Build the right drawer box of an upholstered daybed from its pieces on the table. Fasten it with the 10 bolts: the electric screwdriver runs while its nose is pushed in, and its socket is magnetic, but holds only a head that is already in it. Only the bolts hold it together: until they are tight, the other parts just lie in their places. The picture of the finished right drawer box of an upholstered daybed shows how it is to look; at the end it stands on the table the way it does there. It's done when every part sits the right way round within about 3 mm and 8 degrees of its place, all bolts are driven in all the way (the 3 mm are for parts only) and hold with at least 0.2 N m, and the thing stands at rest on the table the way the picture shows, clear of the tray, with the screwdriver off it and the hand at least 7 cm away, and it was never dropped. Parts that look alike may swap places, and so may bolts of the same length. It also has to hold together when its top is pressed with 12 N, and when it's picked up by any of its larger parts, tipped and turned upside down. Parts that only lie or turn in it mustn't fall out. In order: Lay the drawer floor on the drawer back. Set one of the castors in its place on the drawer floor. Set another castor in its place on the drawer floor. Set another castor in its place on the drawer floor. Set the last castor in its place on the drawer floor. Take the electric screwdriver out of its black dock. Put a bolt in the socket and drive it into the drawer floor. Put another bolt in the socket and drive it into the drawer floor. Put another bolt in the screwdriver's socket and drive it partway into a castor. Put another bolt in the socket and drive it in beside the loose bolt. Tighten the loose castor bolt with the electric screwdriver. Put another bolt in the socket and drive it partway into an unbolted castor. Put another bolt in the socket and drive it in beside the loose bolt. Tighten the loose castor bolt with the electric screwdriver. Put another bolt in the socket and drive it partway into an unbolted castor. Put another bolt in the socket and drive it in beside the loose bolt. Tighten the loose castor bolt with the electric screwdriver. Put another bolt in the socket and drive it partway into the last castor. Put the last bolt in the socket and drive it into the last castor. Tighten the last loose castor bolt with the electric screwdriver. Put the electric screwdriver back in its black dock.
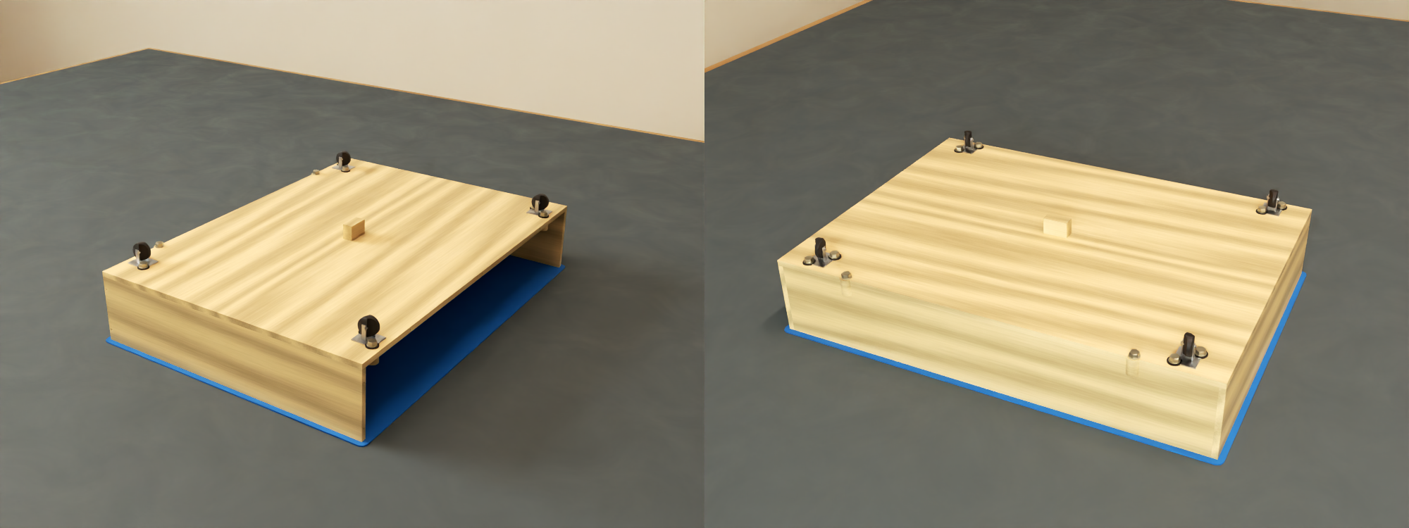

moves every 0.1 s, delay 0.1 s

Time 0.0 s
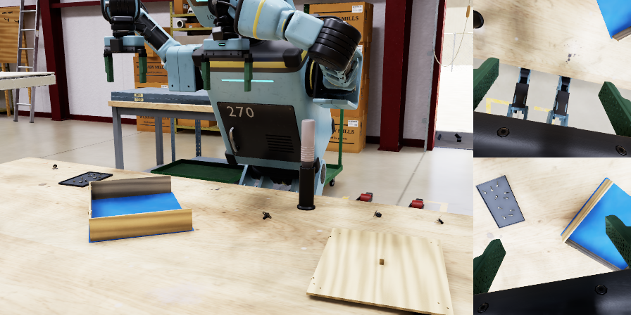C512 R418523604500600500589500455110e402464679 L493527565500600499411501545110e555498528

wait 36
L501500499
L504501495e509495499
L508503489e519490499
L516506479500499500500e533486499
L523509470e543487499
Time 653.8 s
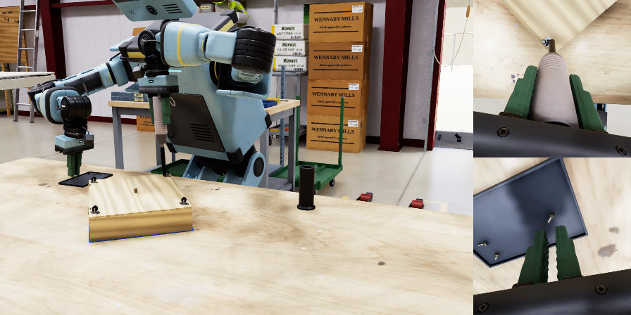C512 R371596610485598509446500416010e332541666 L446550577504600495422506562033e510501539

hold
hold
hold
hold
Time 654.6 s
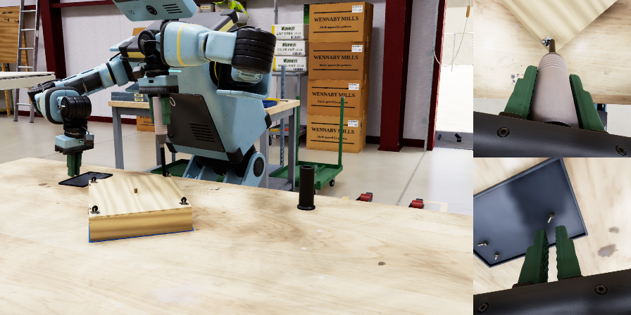C512 R371596610485598509446500416010e332541666 L446551577504600495422506562033e510501539

hold
hold
hold
hold
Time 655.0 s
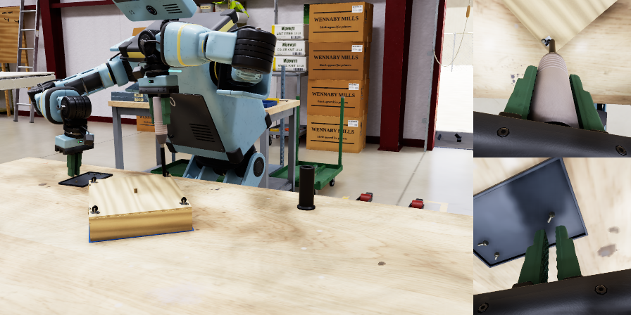C512 R371596610485598509446500416010e332541666 L446551577504600495422506562033e510501539

hold
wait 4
L499501501500500499500
L498498502499500498500
L500498503498500500500
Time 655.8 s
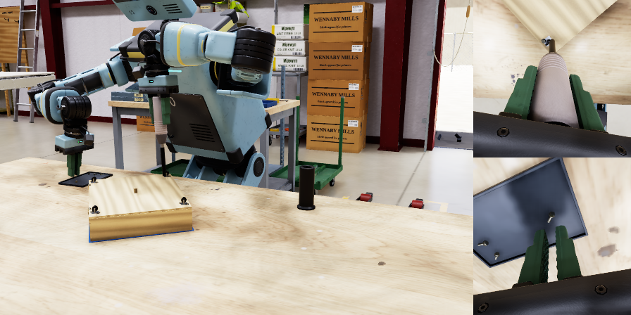C512 R371596610485598509446500416010e332541666 L446550577504600495422507562033e509501539

L503499505497501502500
L500499501500500500500
L495498494505499496500
L496497496504500497500
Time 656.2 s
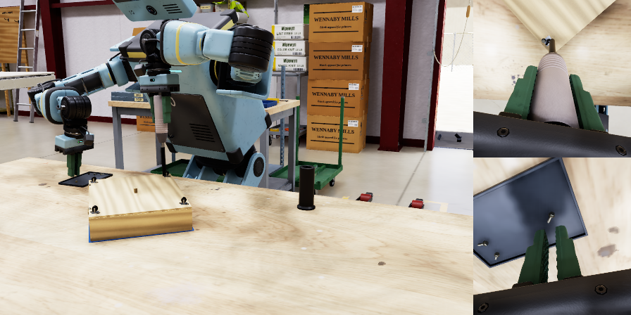C512 R371596610485598509447500416010e332541666 L446550578504600492422508562033e508500539

L503497505497501502500
L504496505
L497495496503500498500
L496496495504499497500
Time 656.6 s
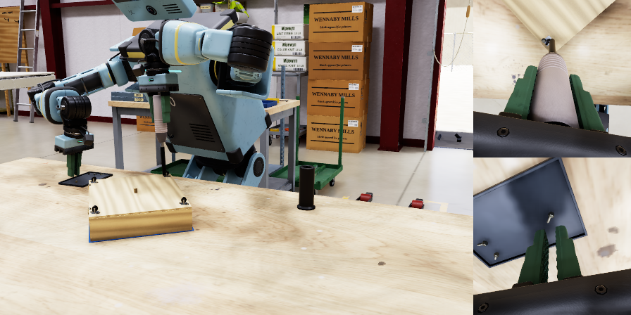C512 R371596610485598509447500416010e332541666 L446549578504600492422508562033e508500539

L503498503497500502500
L505497506
L500497500500500500500
L497496496502500498500
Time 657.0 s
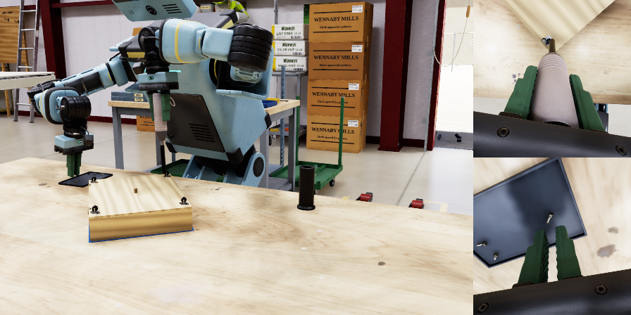C512 R371596610485598509446500416010e332541666 L447548578503600492422508562033e508500539

L498493498
L499487501e499490502
L500483502
L505481498501499502500
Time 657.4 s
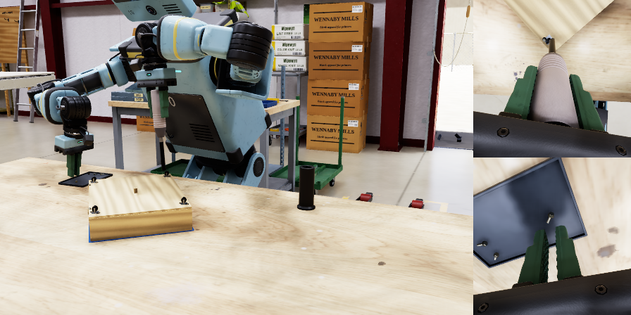C512 R371596610485598509447500416010e332541666 L446545577505600494422508562033e507498539

L512482491504499504500
L517491488505500506500
L516504489504500506500
L511510493503500503500
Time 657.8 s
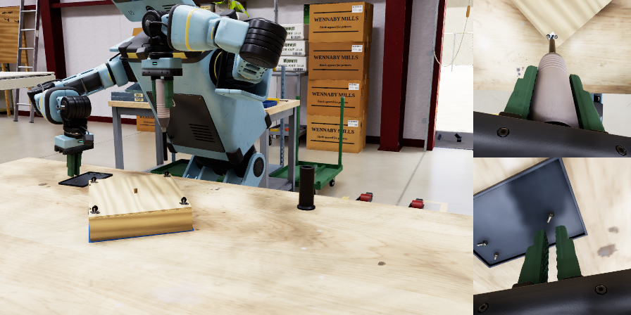C512 R371596610485598509446500416010e332541666 L450539574500600498422501562033e518498540

L505509497501500501500
L501505499
hold
hold
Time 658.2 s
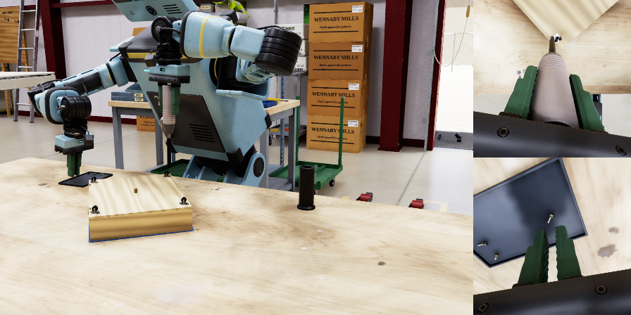C512 R371596610485598509446500416010e332541666 L453543572496600501422497562033e525502541

hold
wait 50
L500501500
L502505500501500501500
L503508500502500502500
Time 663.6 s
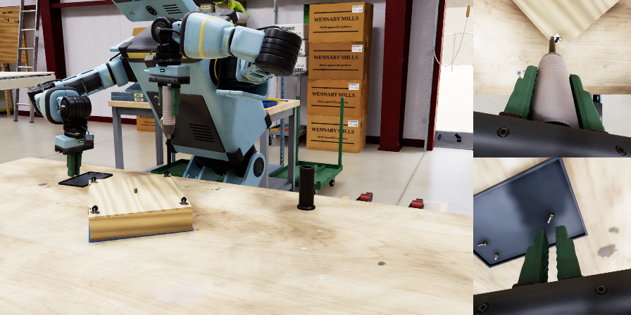C512 R371596610485598509446500416010e332541666 L453543572496600501422497562033e525502541

L502509500
L501508500
L500506500
L499503501
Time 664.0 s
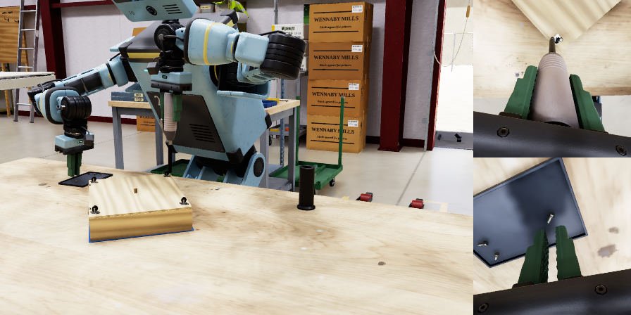C512 R371596610485598509446500416010e332541666 L454547572495600502422494562033e527505541

L500502501
L500502501
L500502500
hold
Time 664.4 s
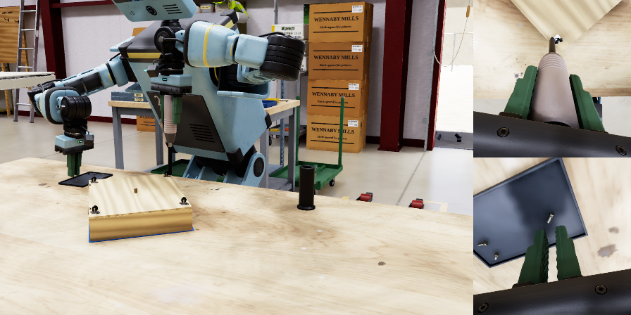C512 R371596610485598509446500416010e332541666 L454549573495600502422495562033e527505541

L499501499
hold
L500501500
hold
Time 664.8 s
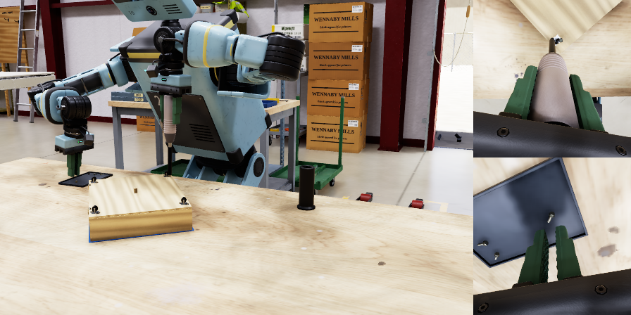C512 R371596610485598509446500416010e332541666 L454549572495600502422495562033e527505541

hold
L500502500
L499503500
L499504500
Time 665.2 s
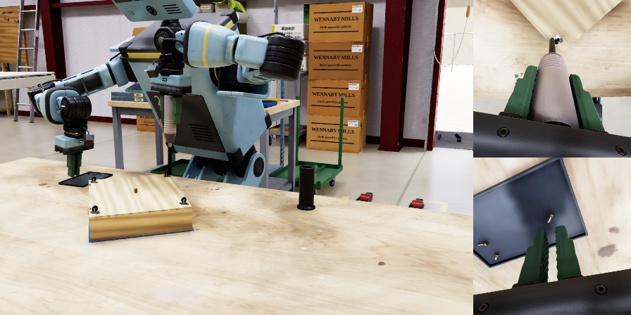C512 R371596610485598509446500416010e332541666 L454549573495600502422494562033e527506541

L499505501
L499505501
hold
L500503500
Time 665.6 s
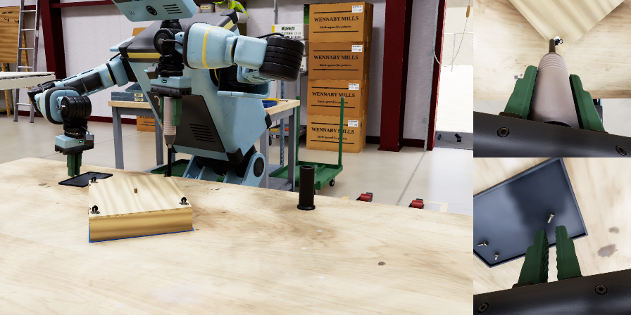C512 R371596610485598509446500416010e332541666 L453550573495600502422495562033e527506541

hold
hold
L500503500
hold
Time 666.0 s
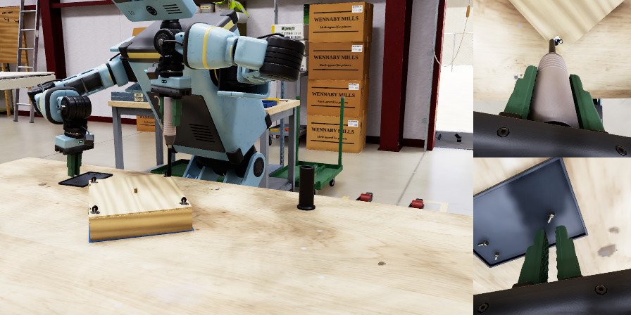C512 R371596610485598509446500416010e332541666 L454550573495600502422495562033e527506541

hold
hold
L500502501
hold
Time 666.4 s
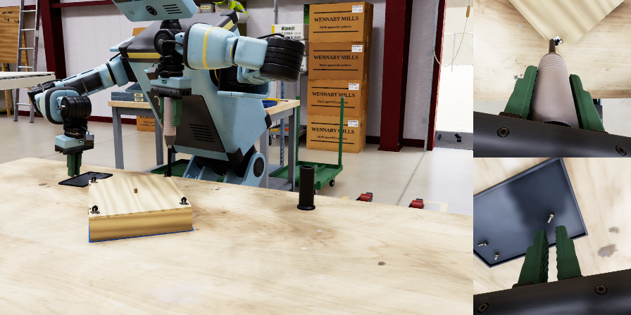C512 R371596610485598509446500416010e332541666 L454550572495600502422495562033e527506541

hold
hold
hold
hold
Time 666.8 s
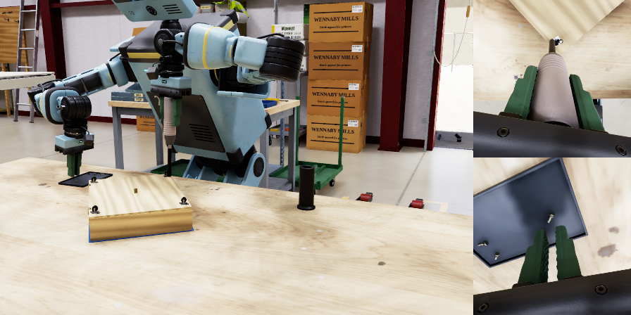C512 R371596610485598509446500416010e332541666 L454550573495600502422495562033e527506541

hold
hold
hold
hold
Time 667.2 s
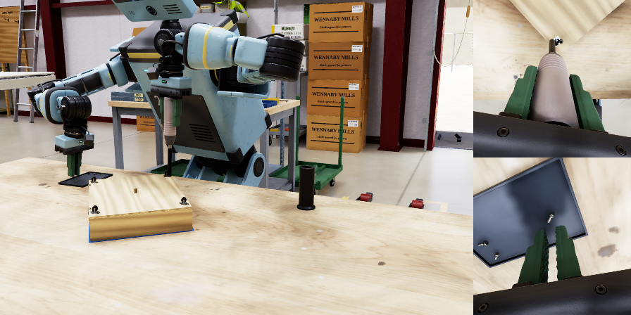C512 R371596610485598509446500416010e332541666 L454550573495600502421495561033e527506541

hold
hold
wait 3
L501486499e503491502
Re500500501 L503465498
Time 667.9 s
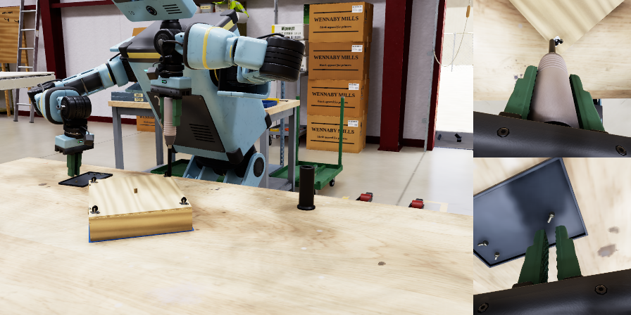C512 R371596610485598509446500416010e332541666 L454550573495600502422495562033e527506541

L503466498e502484503
L502485500
R500497499499500500500
hold
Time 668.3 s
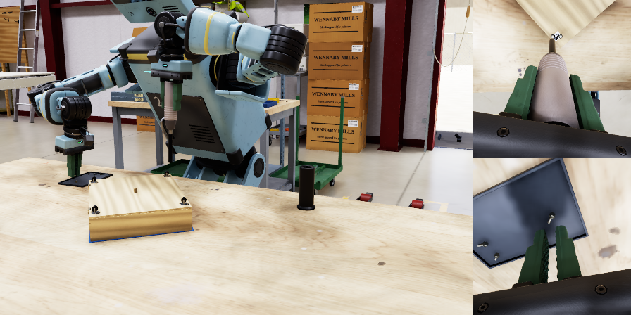C512 R371596610485598509447500415010e332542666 L455539572495600502422494562033e528501542

R500501500
hold
hold
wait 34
R500500500500496500500 L496498502500500501500
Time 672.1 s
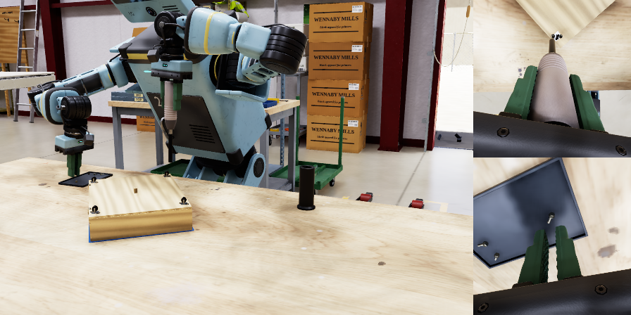C512 R371596610485599509447500415010e332542666 L455540572495600502422495562033e528501542

R499499500501492501500 L491496505500500502500
R499499500502488502500e500493498 L482493510500500505500
R500499500502484502500 L473491515500500507500
R499499500502482502500 L465490519500500508500
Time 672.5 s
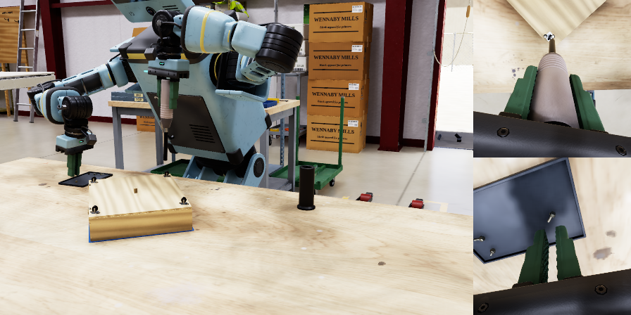C512 R371595610483598509456500410010e332541666 L450538574491600502422491562033e524499541

R499500501502482502500 L461489522501500509500
R499499500502482502500 L460486522501500510500
R499499499502482502500 L461486521500500510500
R499499499502482502500 L464489520500500510500
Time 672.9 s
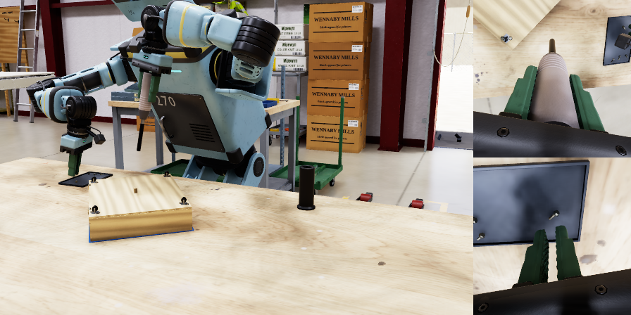C512 R371595610478597506483502402010e332539665 L434533583478598503424481562033e509495540

R499499500502482501500 L467492519500500509500
R500499500502483501500e498492498 L477498512500500506500e481495502
R499499500502483502500 L488504506
R500499499502482502500 L496504502
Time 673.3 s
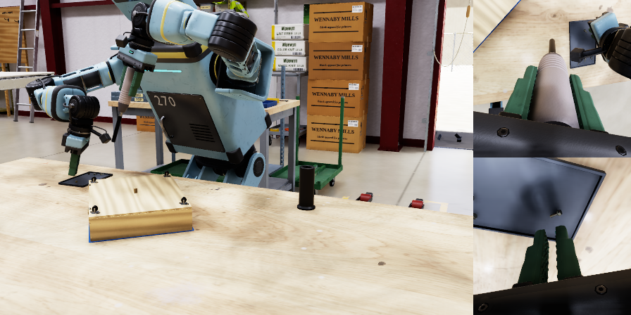C512 R370595610474597503510505401010e331536664 L420531591467594503426472562033e497493541

R500499500503482502500
R499499500502482502500 L500500499
R499499499502482502500
R500499499502483502500
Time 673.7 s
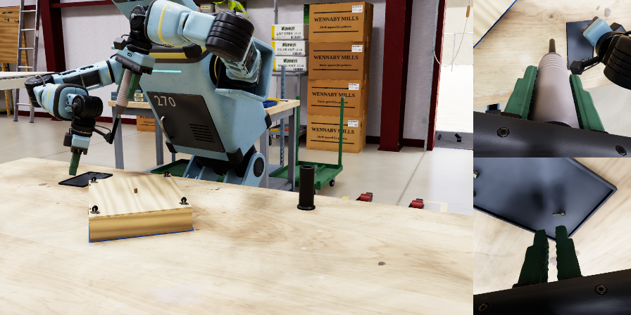C512 R370594610471596498537509408010e331534664 L419532592466594503427472562033e496493541

R500499499502483502500e498492500
R500499500502482502500
R500499499502482502500
R500500499502482502500
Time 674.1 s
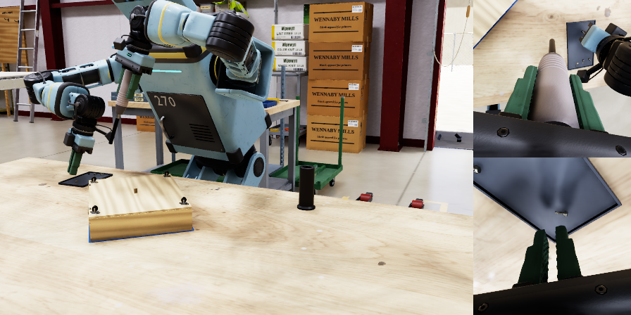C512 R370594610469595493561514422010e330531664 L419532591466594503427472562033e496493541

R500499499502482502500
R500499499502482502500
R500500500502483502500
R500500500502483502500e498492502
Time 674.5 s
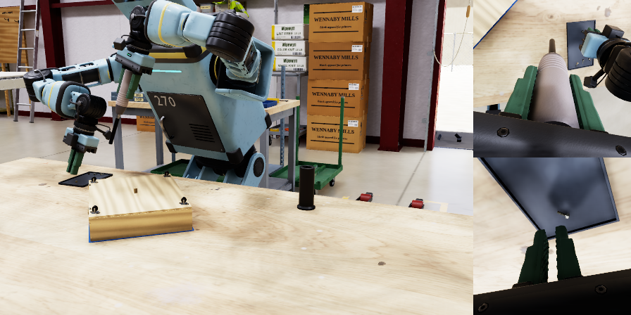C512 R370594609469594487579518442010e329529665 L419532591466594503427472562033e496493541

R500499499502482502500
R500499499503482502500
R501500500503482502500
R500499500502482502500
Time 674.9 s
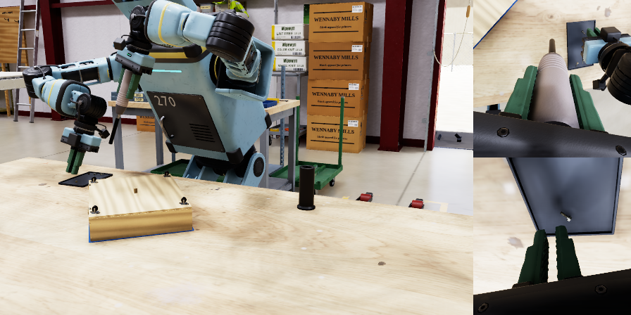C512 R369594609470594482591523466010e328526666 L419532591466594503427472562033e496493541

R500499500502483501500
R501499500502483501500
R501499499502482502500e498491503
R501499499502482502500
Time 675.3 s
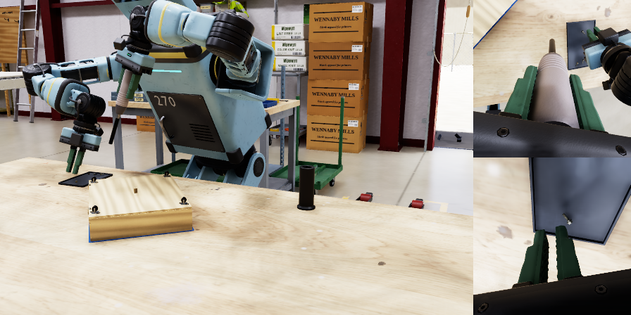C512 R370593609473594478596526493010e327524669 L419532591466594503427472562033e496493541

R501499500502482502500
R500499500502482502500
R500499500502482502500
R501500500502483502500
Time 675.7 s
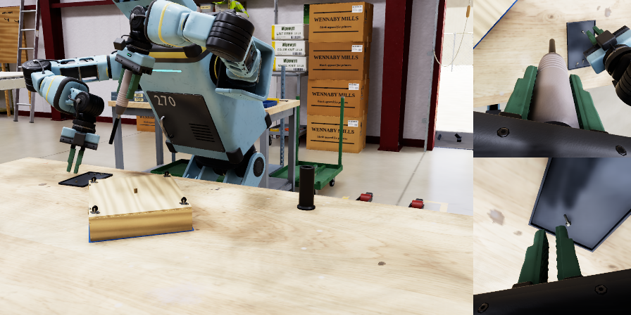C512 R370593609477594474593529521010e326521671 L419532591466594503427472562033e496493541

R501500500502483502500
R501499499502482502500e498491503
R501499500502482502500
R501500500502482502500
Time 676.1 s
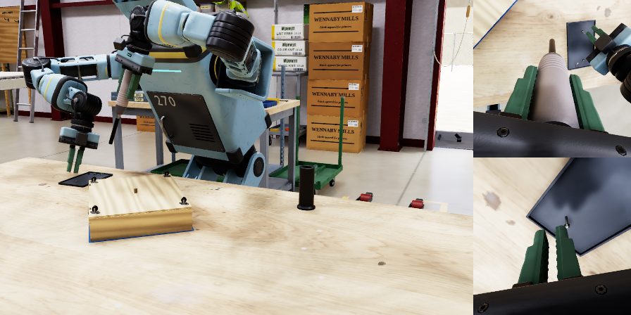C512 R370593608482594471583531547010e325518673 L419532591466594503427472562033e496493541

R501500500502483502500
R500500500502489501500
R500499500501496500500
hold
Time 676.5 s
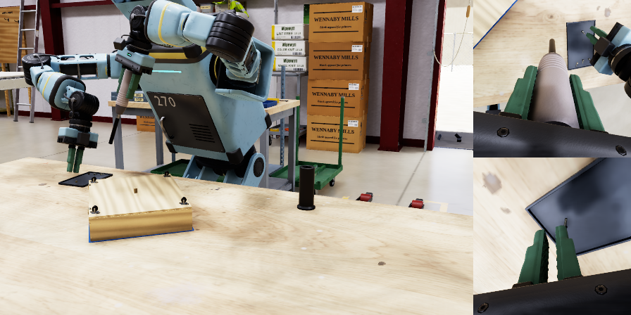C512 R370593608486594470569531566010e324516674 L419532591466594503427472562033e496493541

R500500500
hold
R500500500500496500500
R501500500501488501500
R501499501502483502500
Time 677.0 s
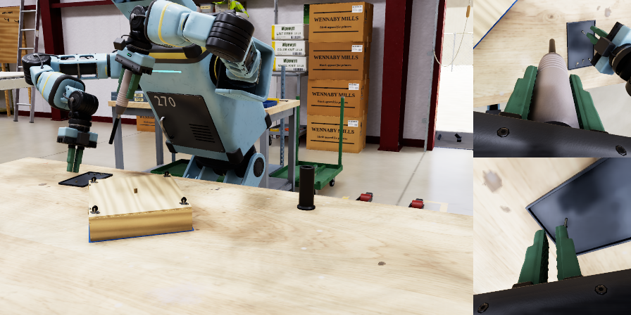C512 R370592608487595470567530568010e324516675 L419532591466594503427472562033e496493541

R501499501502482502500e500491501
R501499500502482502500
R501499500502482502500
R500500500502483502500
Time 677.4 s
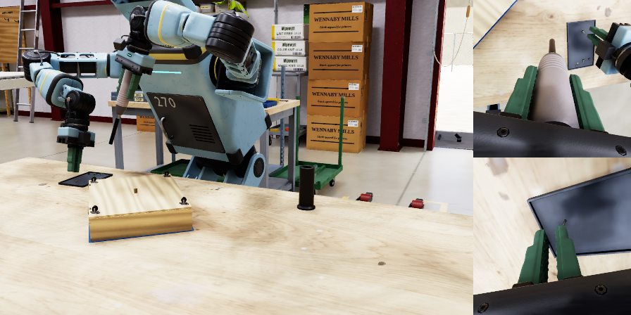C512 R371592608492595470545530584010e324513676 L419532591466594503427472562033e496494541

R501500500502483502500
R501499501503482502500
R501499501503482502500
R501500501502482502500e501492499
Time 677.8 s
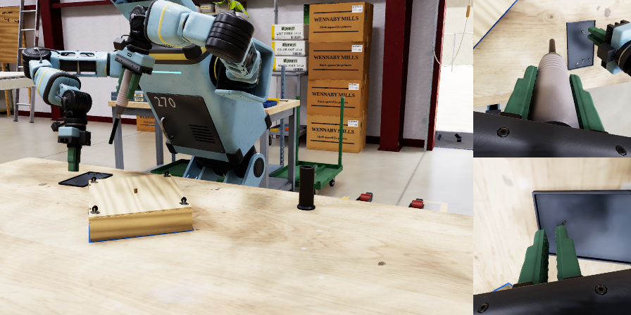C512 R371592608497596472520528594010e324510676 L419532591466594503427472562033e496494541

R501500501502482502500
R501499501502482502500
R501500501502482501500
R501500501502482502500
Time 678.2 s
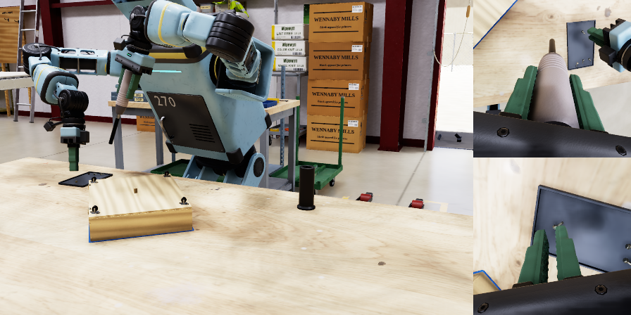C512 R372592608502597475492525597010e324507676 L419532591466594503427472562033e496493541

R501500501502482502500
R501499500502482502500
R500499501502483502500
R500500502502483502500e502493496
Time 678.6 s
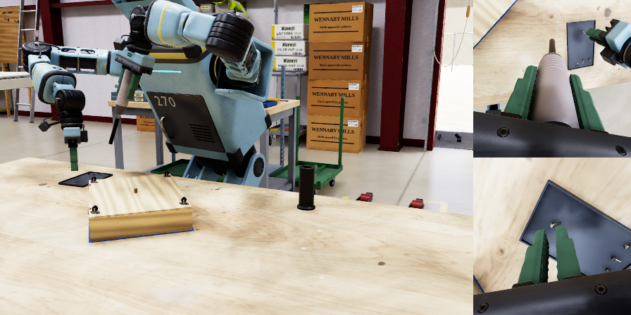C512 R372592608505598479465521591010e325506675 L419532591466594503427472562033e496493541

R500500502503482502500
R501499501503482502500
R501499501502482502500
R500500501502482502500
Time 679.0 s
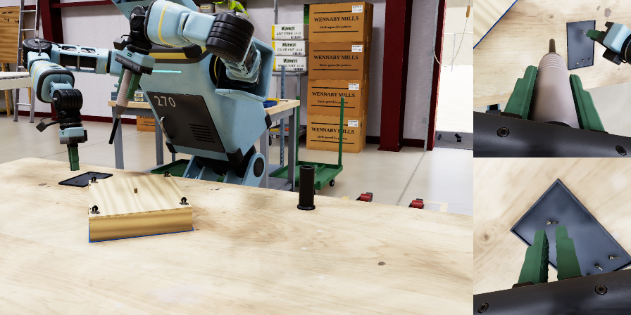C512 R372591609507599485441516579010e326504673 L419532591466594503427472562033e496493541

R499500501502482502500
R500499501502482502500
R501499501502482502500
R500499501502483502500e503495494
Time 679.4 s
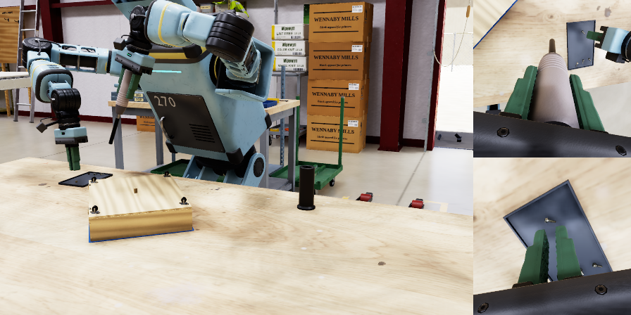C512 R372591610508599490421512560010e326503671 L419532591466594503427472562033e496493541

R499499501502483502500
R500499501502482502500
R500500502503482501500
R499499501502482502500
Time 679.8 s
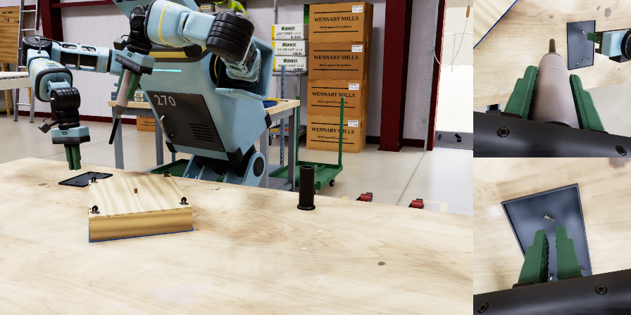C512 R373591610507600495407508536010e327502668 L419532591466594503427472562033e496493541

R499500501502482502500
R500500501502482502500
R500499501502483502500e504496493
R500499501502483502500
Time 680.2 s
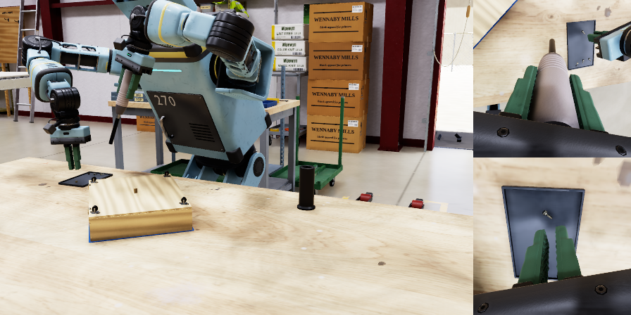C512 R372591611504600500401504509010e328502666 L419532591466594503427472562033e496493541

R499500501502482502500
R499501501503482502500
R499499500502482502500
R499501501502482502500
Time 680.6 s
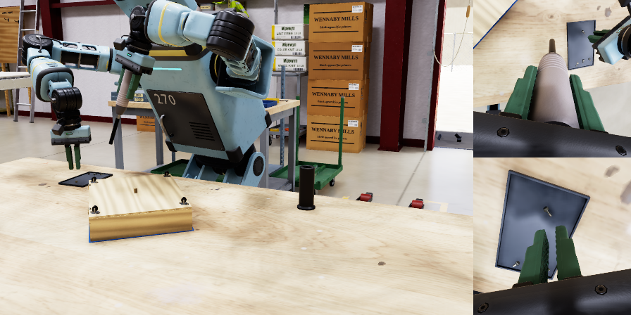C512 R372591611501600505402501482010e330501663 L419532591466594503427472562033e496492541

R499505501502483502500e504498493
R499509501502487501500 Le500503500
R499513500501493501500e502505494
R500512502
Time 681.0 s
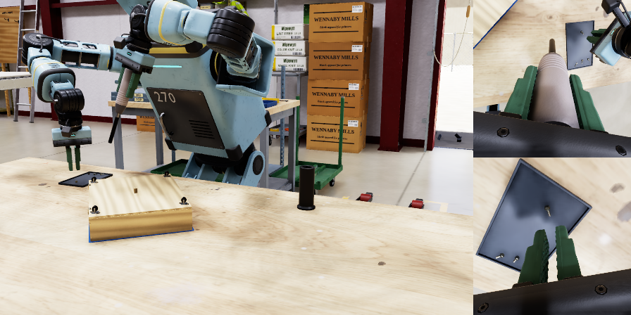C512 R372592611497600507409500458010e331501661 L419532591466594503427472562033e496492541

R500502498499499500500
hold
hold
hold
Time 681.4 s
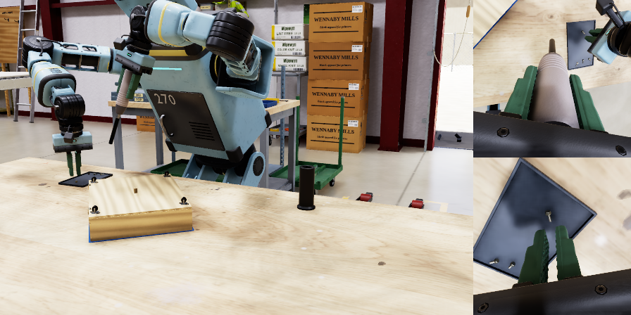C512 R372596611496600507410500456010e331502659 L419532591466594503427472562033e496493541

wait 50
R501503499
R501507497
R502509497
R501509498
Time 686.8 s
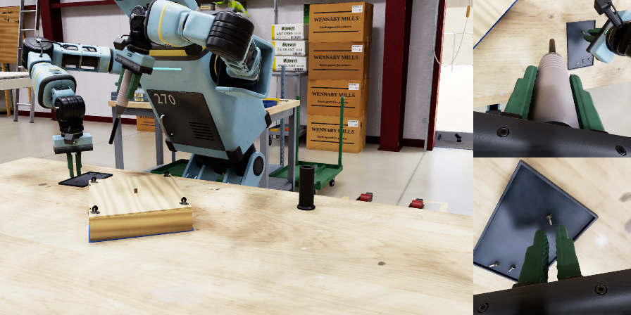C512 R372597611496600507410500456010e332504659 L419532591466594503427472562033e496493541

R500508499
R500506500
hold
hold
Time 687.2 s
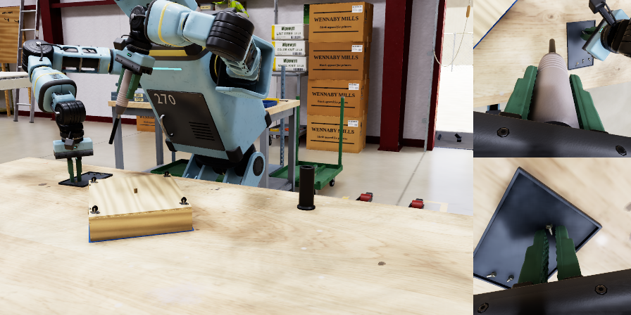C512 R372601610496600507410500456010e332506657 L419532591466594503427472562033e496493541

R500501501500500500490
hold
hold
hold
